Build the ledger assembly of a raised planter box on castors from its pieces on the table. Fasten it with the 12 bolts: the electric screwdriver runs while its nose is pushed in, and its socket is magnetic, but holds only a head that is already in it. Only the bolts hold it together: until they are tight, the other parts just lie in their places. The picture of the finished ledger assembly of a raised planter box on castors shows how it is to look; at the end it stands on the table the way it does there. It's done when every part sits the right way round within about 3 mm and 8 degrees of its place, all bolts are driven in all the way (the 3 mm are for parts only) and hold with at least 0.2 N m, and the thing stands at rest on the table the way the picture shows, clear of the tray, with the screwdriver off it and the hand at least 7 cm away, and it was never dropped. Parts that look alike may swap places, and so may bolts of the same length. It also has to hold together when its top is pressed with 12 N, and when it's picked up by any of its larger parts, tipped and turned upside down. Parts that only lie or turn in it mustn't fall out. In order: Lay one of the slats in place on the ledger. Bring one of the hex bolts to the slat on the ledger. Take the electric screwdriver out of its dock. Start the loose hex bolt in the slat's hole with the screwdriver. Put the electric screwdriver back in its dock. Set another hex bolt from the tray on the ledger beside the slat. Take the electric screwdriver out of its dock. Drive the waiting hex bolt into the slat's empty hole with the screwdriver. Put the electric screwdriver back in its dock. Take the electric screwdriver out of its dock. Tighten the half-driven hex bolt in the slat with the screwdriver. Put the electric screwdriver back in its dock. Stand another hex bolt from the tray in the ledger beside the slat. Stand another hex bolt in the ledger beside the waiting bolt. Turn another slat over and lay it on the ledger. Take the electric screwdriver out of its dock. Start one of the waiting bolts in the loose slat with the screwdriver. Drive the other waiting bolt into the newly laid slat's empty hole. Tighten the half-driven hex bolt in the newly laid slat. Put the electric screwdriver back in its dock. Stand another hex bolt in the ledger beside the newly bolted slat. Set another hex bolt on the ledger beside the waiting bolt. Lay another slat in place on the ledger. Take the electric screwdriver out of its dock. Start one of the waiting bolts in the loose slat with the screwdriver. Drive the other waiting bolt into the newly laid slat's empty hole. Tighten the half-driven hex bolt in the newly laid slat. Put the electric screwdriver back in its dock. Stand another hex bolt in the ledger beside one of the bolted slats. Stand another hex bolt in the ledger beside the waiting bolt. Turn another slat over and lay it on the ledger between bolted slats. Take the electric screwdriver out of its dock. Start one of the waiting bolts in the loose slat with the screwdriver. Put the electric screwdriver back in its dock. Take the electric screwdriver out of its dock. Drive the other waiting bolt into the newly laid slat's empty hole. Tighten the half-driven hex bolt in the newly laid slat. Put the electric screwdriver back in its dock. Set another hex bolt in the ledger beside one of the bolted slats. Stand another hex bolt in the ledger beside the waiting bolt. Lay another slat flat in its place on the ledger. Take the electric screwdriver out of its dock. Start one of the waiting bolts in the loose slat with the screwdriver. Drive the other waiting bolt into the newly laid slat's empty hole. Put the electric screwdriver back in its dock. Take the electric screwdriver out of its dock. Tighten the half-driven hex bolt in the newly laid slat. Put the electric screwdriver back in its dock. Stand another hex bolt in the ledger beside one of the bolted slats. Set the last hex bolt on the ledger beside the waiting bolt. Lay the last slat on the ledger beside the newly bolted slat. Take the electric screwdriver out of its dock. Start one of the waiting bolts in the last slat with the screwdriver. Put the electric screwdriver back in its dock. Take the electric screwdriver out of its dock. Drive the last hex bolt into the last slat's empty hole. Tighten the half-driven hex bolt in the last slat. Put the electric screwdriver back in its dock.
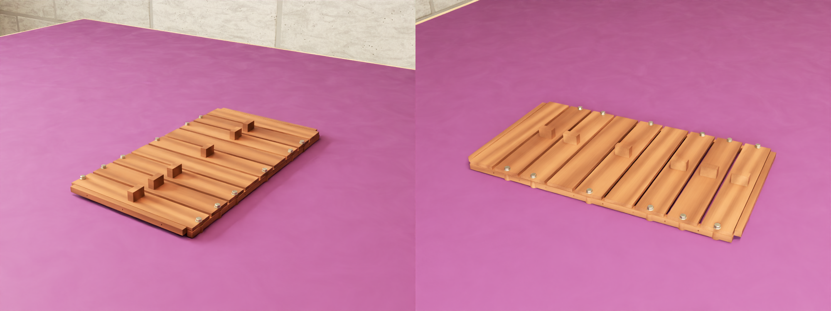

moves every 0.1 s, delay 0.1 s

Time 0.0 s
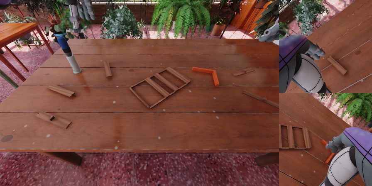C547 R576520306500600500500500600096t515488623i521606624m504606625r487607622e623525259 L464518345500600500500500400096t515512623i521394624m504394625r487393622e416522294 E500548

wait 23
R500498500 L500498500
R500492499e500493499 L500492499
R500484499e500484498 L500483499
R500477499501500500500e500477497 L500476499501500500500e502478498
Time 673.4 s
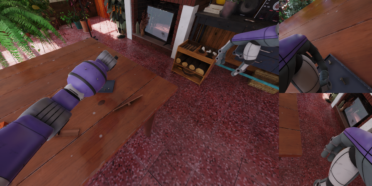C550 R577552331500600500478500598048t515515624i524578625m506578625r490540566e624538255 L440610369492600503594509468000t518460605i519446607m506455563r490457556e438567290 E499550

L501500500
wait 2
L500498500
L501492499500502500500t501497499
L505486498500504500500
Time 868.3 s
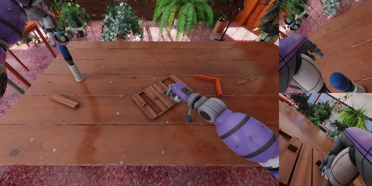C550 R541608347473584547458446573000t521544580i517547624m506544575r490540566e606577245 L407552383500600495526496404071t515512623i515395623m506456574r490460566e416534295 E500550

R500499500 Lt500498501i500509502
R500492500 Lt500492502i500515502
R500485500 Lt500488501i500517495
R500480500 Lt500487500i500513490
R499477501 Lt500491500i500511483
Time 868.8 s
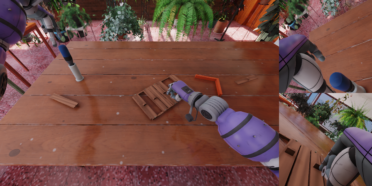C550 R541605347473584547458446573000t521544580i517547624m506544575r490540566e606577245 L407552383500600495526496404058t515506624i515410624m506457574r490459566e416534295 E500550

R499480501 Li501510488
R499485500 Lt500499497i501511493
R500491500 Lt500495492i501510498
R500497500 Lt501489485i501511500
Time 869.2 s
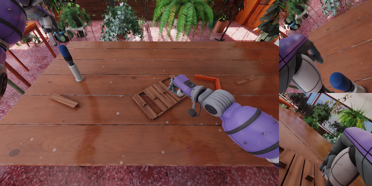C550 R541597347473584547458446573000t521544580i517547624m506544575r490540566e608574247 L407552383500600495526496404042t515497625i516423608m506457574r490459566e416534295 E500550

Lt500489484i501510500
Lt501490489i501505500
Lt501491495i501504500
Lt501489499i500502500
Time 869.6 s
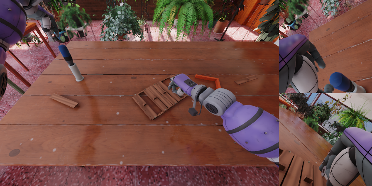C550 R541596347473584547458446573000t521544580i517547624m506544575r490540566e608574247 L407552383500600495526496404022t516483608i518437608m506457574r490459566e416534295 E500550

Lt501490500 B500498499
Lt501490500 B501497498
Lt500498498i501506497m500500499r500500499 B502495498
Lt501491495i503513493m500500497r500500497 B502494497
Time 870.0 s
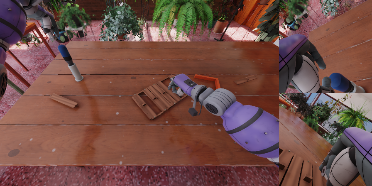C550 R541596347473584547458446573000t521544580i517547624m506544575r490540566e608574247 L408552383500600495526496404008t517471607i518438608m506457574r490459566e416534295 E500550

Lt502486492i504517490m500500497 B503492496
Lt502487494i502510494m500500497r500500497 B503490495
Lt499504502i497489506m500500502r500500503 B503489495
Lt499505503m500500502 B504487494
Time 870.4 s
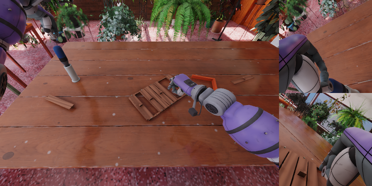C550 R541596347473584547458446573000t521544580i517547624m506544575r490540566e608574247 L408552383500600495526496404000t519462602i520450602m506457571r490459563e416534295 E500550

Lt499506504i498490505 B505486493
Lm500500502 B505484492
B505483491
B506481491
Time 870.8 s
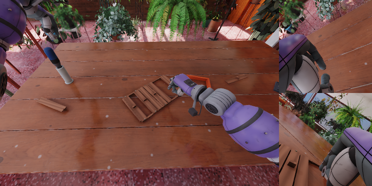C550 R541596347473584547458446573000t521544580i517547624m506544575r490540566e608574247 L408553383500600495526496404004t517467606i518439608m506457573r490459566e416534295 E500550

B507480490
L500500501 B507478490
B507477489
B507475488
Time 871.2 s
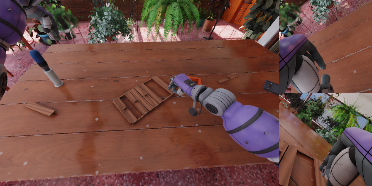C550 R541596347473584547458446573000t521544580i517547624m506544575r490540566e608574247 L407552383500600495526496404005t517467606i518439608m506457574r490459566e416534295 E500550

B508475487
B509473487
B509472486
B509471486
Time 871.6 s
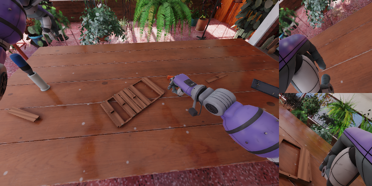C550 R541596347473584547458446573000t521544580i517547624m506544575r490540566e608574247 L407552383500600495526496404005t517467606i518439608m506457574r490459566e416534295 E500550

B509470485
B510468485
B510467484
B510466484
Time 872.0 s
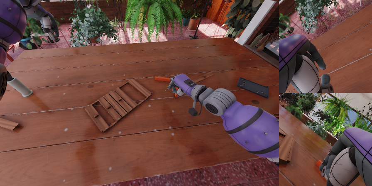C550 R541596347473584547458446573000t521544580i517547624m506544575r490540566e610574247 L407552383500600495526496404005t517467606i518439608m506457574r490459566e418534296 E500550

B511465483
B511465483
B511464482
B511463482
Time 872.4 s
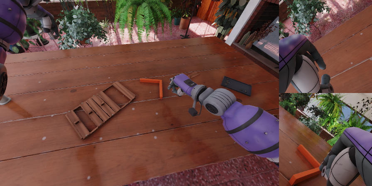C550 R541596347473584547458446573000t521544580i517547624m506544575r490540566e608574247 L407552383500600495527496404005t517467606i518439608m506457574r490459566e416534295 E500550

B511462482
B512462481
B512461481
B512461481
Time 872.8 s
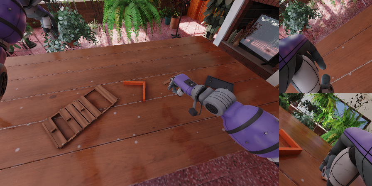C550 R541596347473584547458446573000t521544580i517547624m506544575r490540566e611574247 L407552383500600495526496404005t517467606i518439608m506457574r490459566e419534296 E500550

B512460481
B512459480
B512459480
B513459479
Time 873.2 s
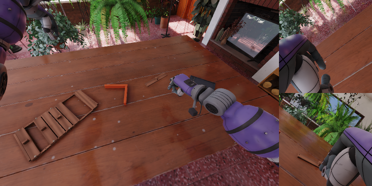C550 R541596347473584547458446573000t521544580i517547624m506544575r490540566e611574247 L407552383500600495526496404005t517467606i518439608m506457574r490459566e419534296 E500550

B513459480
B513459480
B513458480
B513458479
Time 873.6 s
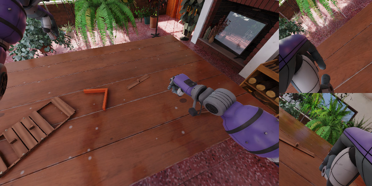C550 R541596347473584547458446573000t521544580i517547624m506544575r490540566e611574247 L407552383500600495527496404005t517467606i518439608m506457574r490459566e419534296 E500550

B512459480
B512458479
B513457479
B513457479
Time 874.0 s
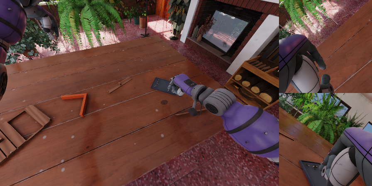C550 R541596347473584547458446573000t521544580i517547624m506544575r490540566e608574247 L407552383500600495527496404005t517467606i518439608m506457574r490459566e416534295 E500550

B513459480
B512460481
B512460481
B512459480
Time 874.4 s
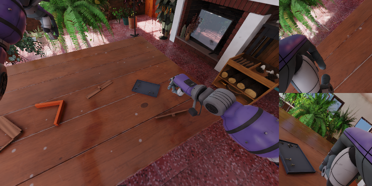C550 R541596347473584547458446573000t521544580i517547624m506544575r490540566e608574247 L407552383500600495527496404005t517467606i518439608m506457574r490459566e416534295 E500550

B512460480
B512460481
B512461481
B512462481
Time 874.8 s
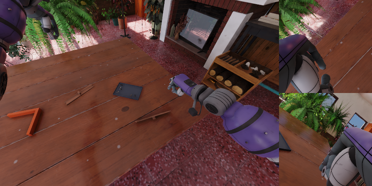C550 R541596347473584547458446573000t521544580i517547624m506544575r490540566e610574247 L407552383499600495527496404005t517467606i518439608m506457574r490459566e418534296 E500550

B512463481
B511463482
B511464483
B511465484
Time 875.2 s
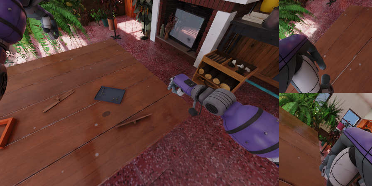C550 R541596347473584547458446573000t521544580i517547624m506544575r490540566e608574247 L407552383500600495526496404005t517467606i518439608m506457574r490459566e416534295 E500550

B510467484
B510467484
B510468484
B510470485
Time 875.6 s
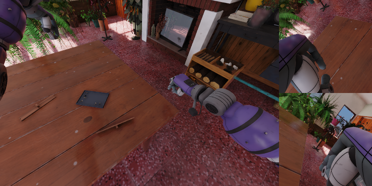C550 R541596347473584547458446573000t521544580i517547624m506544575r490540566e610574247 L407552383500600495527496404005t517467606i518439608m506457574r490459566e418534296 E500550

B509470485
B509471486
B508473487
B508474488
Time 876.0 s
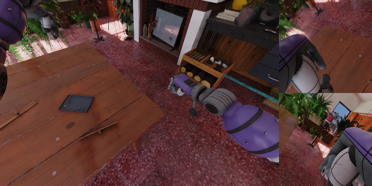C550 R541596347473584547458446573000t521544580i517547624m506544575r490540566e608574247 L407552383500600495527496404005t517467606i518439608m506457574r490459566e416534295 E500550

B508476488
B508477488
B507478489
B506478490
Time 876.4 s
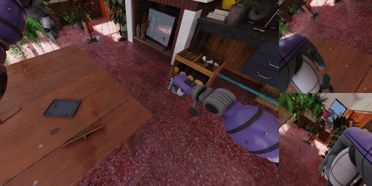C550 R541596347473584547458446573000t521544580i517547624m506544575r490540566e608574247 L407552383500600495527496404005t517467606i518439608m506457574r490459566e416534295 E500550

B506480490
B506482491
B505484492
B504486493
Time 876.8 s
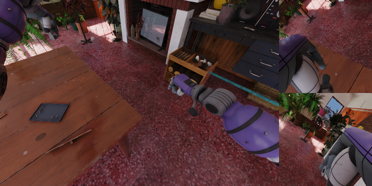C550 R541596347473584547458446573000t521544580i517547624m506544575r490540566e608574247 L407552383499600495527496404005t517467606i518439608m506457574r490459566e416534295 E500550

B504487494
B504488494
B503490495
B503492496
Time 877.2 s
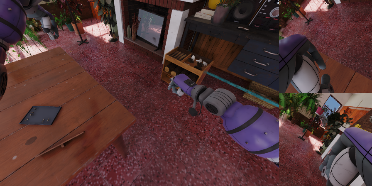C550 R541596347473584547458446573000t521544580i517547624m506544575r490540566e609574247 L407552383500600495527496404005t517467606i518439608m506457574r490459566e417534295 E500550

B503493497
B502494497
B501496498
B500498499
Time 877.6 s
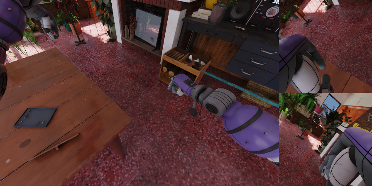C550 R541596347473584547458446573000t521544580i517547624m506544575r490540566e608574247 L407552383500600495526496404005t517467606i518439608m506457574r490459566e416534295 E500550

hold
hold
hold
hold
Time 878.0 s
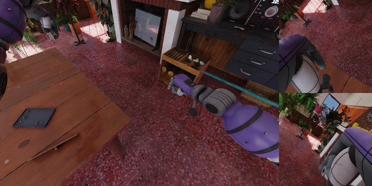C550 R541596347473584547458446573000t521544580i517547624m506544575r490540566e608574247 L407552383500600495526496404005t517467606i518439608m506457574r490459566e416534295 E500550

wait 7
E510500
E531500
E562500
E594500
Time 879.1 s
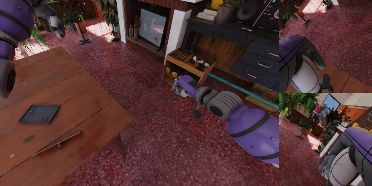C550 R548596344476584549463446575000t521544580i517547624m506544575r490540566e609574240 L418552390499600495520496402005t517467606i518439608m506457574r490459566e420534300 E504550

E622500
E643500
E653500
E654500
